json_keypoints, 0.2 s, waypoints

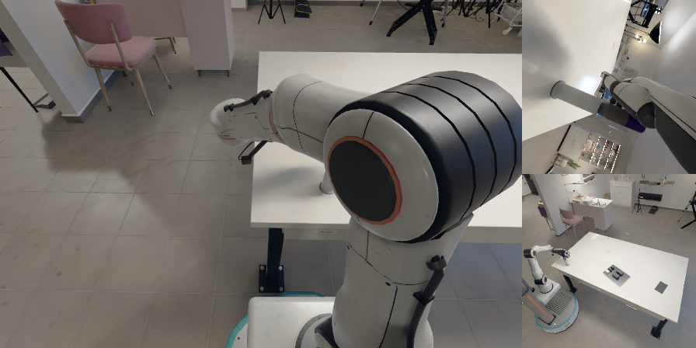R 439 -56 142, -51 -80 -31, 84 -54 0, 0, tips 91 136 113, 33 114 149, 7 119 158, -19 112 150, -45 97 130. Base. Head 0 50. Camera 18 157 592, 64 0 -77, 0 -100 0
{"arm": {"points": [500.7, 40.3, 179.5, 430.6, -50.1, 142.2, 447.4, -61.0, 142.2], "thumb": [91.3, 135.6, 113.4], "index": [32.7, 113.9, 148.7], "middle": [7.0, 119.5, 157.7], "ring": [-18.5, 111.6, 150.5], "little": [-45.1, 97.1, 129.7]}, "base": [0.0, 0.0, 0.000], "head": [0.000, 0.874]}

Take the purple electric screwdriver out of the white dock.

{"arm": {"points": [473.8, 30.3, 179.6, 403.3, -60.3, 143.2, 420.1, -71.2, 143.2], "thumb": [91.9, 136.3, 113.0], "index": [32.7, 114.0, 148.7], "middle": [7.1, 119.1, 158.0], "ring": [-18.5, 111.7, 150.5], "little": [-45.2, 97.2, 129.8]}, "base": [-0.3, -1.0, 0.000]}
